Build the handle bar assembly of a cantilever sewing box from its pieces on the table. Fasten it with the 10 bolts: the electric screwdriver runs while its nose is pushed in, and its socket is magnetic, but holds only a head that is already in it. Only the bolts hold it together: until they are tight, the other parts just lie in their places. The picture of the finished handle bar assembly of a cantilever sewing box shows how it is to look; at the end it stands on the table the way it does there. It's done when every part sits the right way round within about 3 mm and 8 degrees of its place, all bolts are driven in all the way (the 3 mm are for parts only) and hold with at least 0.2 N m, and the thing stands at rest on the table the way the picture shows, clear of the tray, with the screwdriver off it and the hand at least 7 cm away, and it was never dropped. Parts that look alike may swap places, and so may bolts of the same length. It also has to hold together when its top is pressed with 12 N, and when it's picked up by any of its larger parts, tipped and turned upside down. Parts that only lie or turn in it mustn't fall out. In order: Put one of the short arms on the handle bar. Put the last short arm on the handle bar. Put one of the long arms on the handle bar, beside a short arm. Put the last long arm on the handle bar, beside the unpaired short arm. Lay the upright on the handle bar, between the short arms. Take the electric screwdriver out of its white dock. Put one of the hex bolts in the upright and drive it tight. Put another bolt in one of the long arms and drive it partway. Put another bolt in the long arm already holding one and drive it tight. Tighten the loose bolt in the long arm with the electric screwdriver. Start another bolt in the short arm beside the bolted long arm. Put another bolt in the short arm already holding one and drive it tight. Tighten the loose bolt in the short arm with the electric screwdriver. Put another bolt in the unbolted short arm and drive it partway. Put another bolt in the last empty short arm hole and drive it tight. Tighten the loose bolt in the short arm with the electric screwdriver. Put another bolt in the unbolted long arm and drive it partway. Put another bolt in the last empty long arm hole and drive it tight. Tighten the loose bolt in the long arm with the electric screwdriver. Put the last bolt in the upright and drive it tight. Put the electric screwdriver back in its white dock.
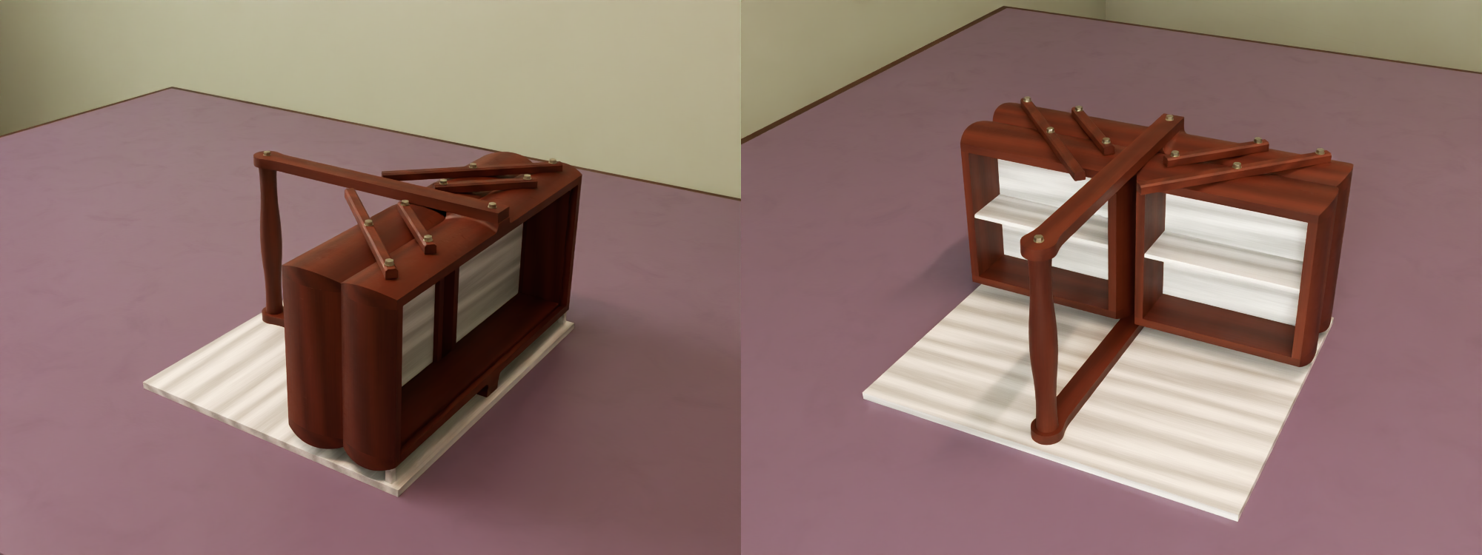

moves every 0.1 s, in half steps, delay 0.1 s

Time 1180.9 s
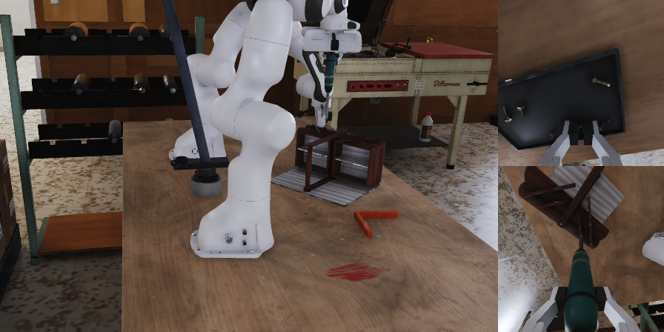C520 R573570703501600500400501504030e525511593 L586666830500600500508500600006e518537779

hold
hold
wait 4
L500496500
L500490500
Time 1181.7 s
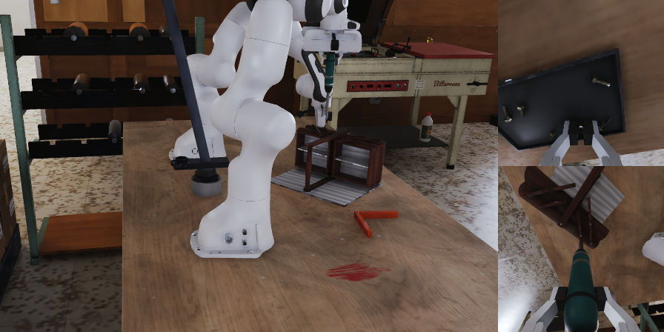C520 R573570703501600500400501504030e525511593 L586666830500600500508500600006e517537780

L496490499
L490494498
L490504498
L496508499
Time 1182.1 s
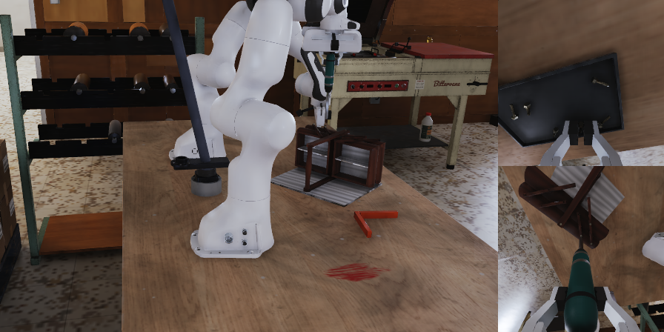C520 R573570703501600500400501504030e525511593 L585665829500600500508500600006e516536779

L498510500
L500504502500500500514
L500500500500500500506
L500498500
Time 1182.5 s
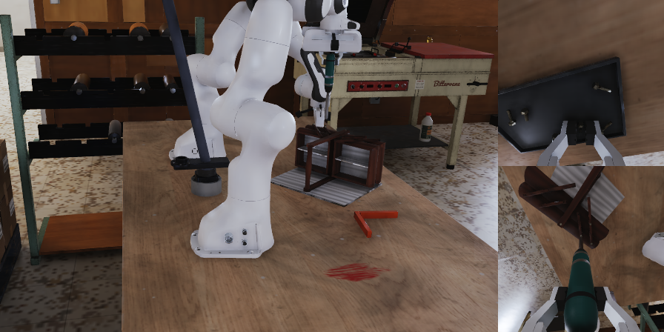C520 R573570703501600500400501504030e525511593 L585666829500600500508500600010e517536779

L500494500
L502488500
L506480500
L511476499
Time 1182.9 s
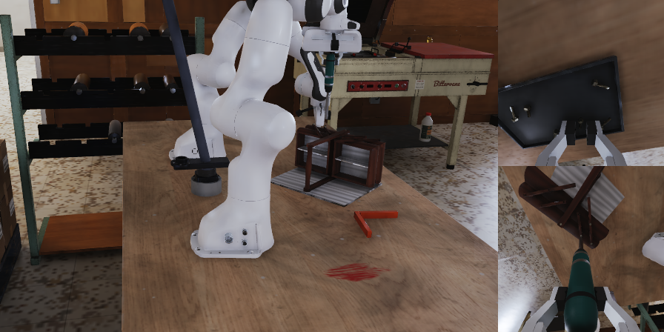C520 R573570703501600500400501504030e525511593 L585665830500600500508500600012e516536779

L513478499
L511484499500500500503
L507492498
L502498499500500500495
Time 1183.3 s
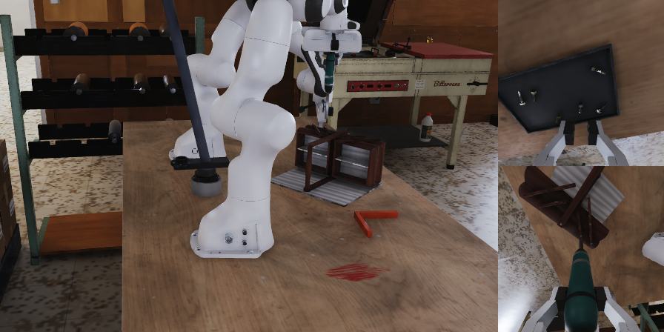C520 R573570703501600500400501504030e525511593 L587661829500600500508500600015e516534778

hold
L500500500
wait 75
L500504500500500500505
L500510500500498500500
L500516500
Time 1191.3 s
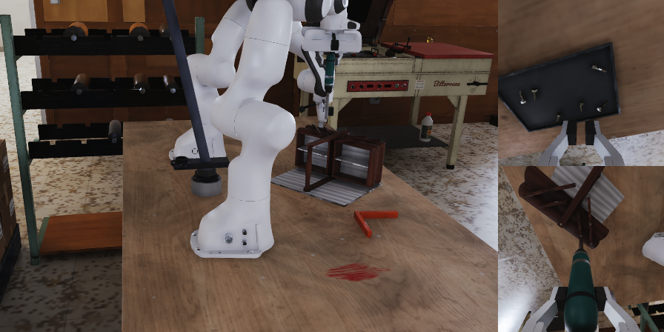C520 R573570703501600500400501504030e525511593 L588661829500600500508500600009e516534778

L500514500
L500510500
L500508500
L500508500
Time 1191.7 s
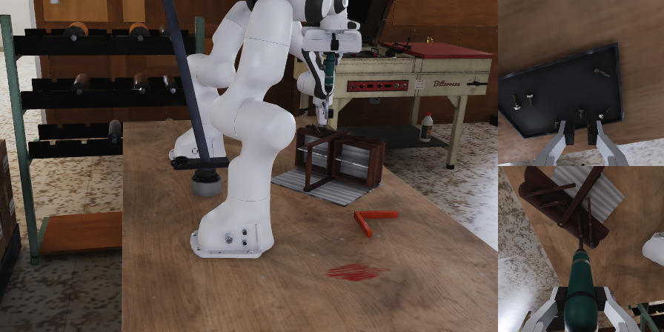C520 R573570703501600500400501504030e525511593 L587664829500600500507500600014e517536778

L500506500500500500503
L500504500
L502504500500500500497
L500506500
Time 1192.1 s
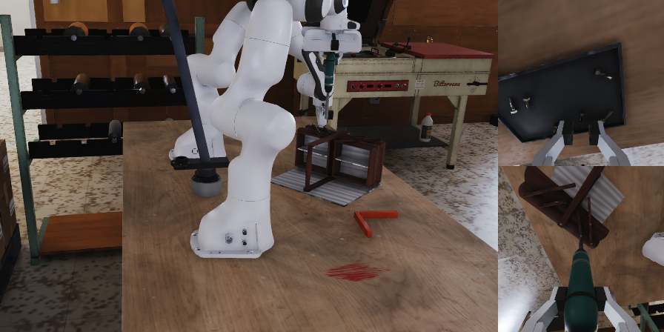C520 R573570703501600500400501504030e525511593 L587665829500600500507500600017e517536779

L500504500
L500504500
hold
L500504500
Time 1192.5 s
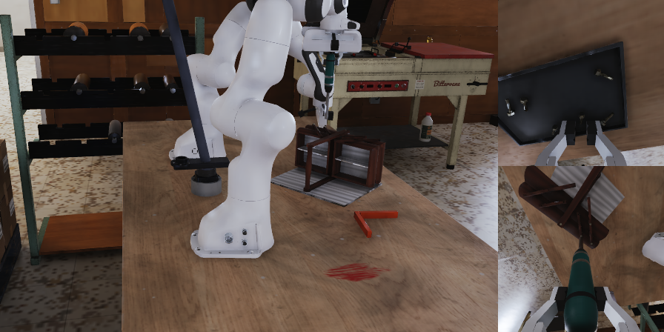C520 R573570703501600500400501504030e525511593 L588666829500600500507500600012e518537779

hold
hold
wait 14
L500502500500500500495
hold
